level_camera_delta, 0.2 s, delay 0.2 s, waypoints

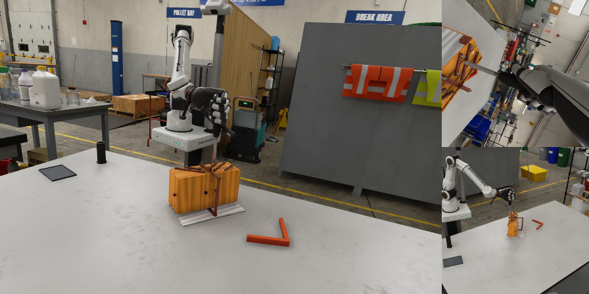R 12 184 841, 16 32 -93, 99 -1 17, 0, tips 92 136 113, 31 50 89, 8 51 78, -17 52 69, -42 62 70. Base. Camera 503, 3 30 95, 100 -10 0

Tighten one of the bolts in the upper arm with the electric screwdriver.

R486510488501500500501t499500500i500501498m500503500r500502499l500501499 B500500500
